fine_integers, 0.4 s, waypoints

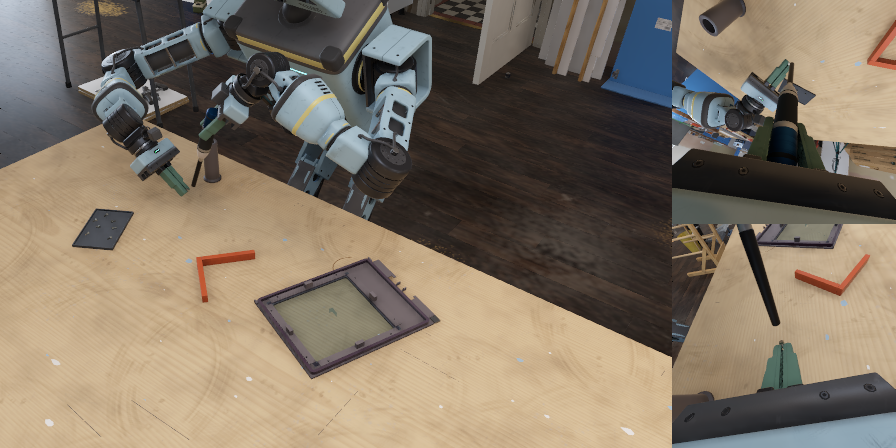R 473 -78 77, -13 74 -66, 99 17 0, 2. L 461 10 269, 33 -60 -73, 75 63 -18, 30. Base. Camera 1368 994 989, -66 -46 -59, -59 81 4
47341,-7849,7690,-15446,-18380,-6985,155,46140,987,26865,9685,22874,-6089,2999,0,0,0

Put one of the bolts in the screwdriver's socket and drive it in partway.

47222,-6790,7597,-14810,-17685,-7681,26,46109,893,26749,9676,22864,-6097,9,-2,-9,0
